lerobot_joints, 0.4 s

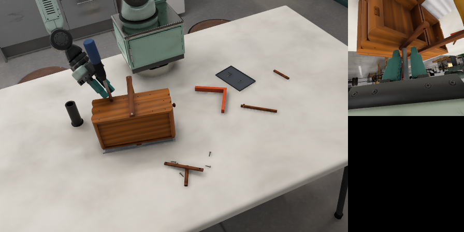R joints 98 50 49 126 18 23 -113, 324 -265 188, 55 40 -73, -59 81 0, 22. Camera 1240 -337 920, -67 22 -70, 39 92 -8
{"j1.pos": 98.0, "j2.pos": 50.2, "j3.pos": 49.3, "j4.pos": 125.7, "j5.pos": 18.4, "j6.pos": 22.5, "j7.pos": -113.1, "grip.pos": 23}

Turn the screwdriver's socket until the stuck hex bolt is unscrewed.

{"j1.pos": 99.1, "j2.pos": 52.1, "j3.pos": 49.7, "j4.pos": 124.5, "j5.pos": 18.5, "j6.pos": 24.4, "j7.pos": -113.7, "grip.pos": 23}
